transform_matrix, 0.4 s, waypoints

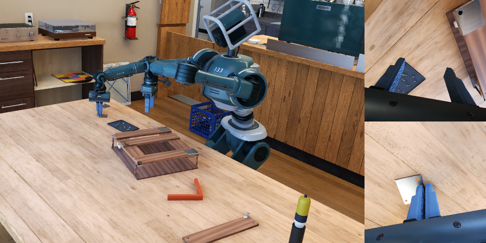R 585 -395 14, 0 -1 -100, 96 -29 1, 3. L 402 -85 146, 0 0 -100, 56 83 0, 69. Base. Camera 1005 1677 803, -38 -85 -36, -92 38 8
right matrix: 0.285 0.958 0.004 0.585 0.958 -0.285 -0.007 -0.395 -0.006 0.006 -1.000 0.014; gripper: 0.003
left matrix: -0.828 0.560 -0.003 0.402 0.560 0.828 0.003 -0.085 0.004 0.001 -1.000 0.146; gripper: 0.069
base: 0.000 0.000 0.000

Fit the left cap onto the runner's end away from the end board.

right matrix: 0.285 0.958 0.004 0.585 0.958 -0.285 -0.007 -0.395 -0.006 0.006 -1.000 0.017; gripper: 0.000
left matrix: -0.833 0.553 -0.001 0.402 0.553 0.833 -0.009 -0.083 -0.004 -0.008 -1.000 0.147; gripper: 0.073
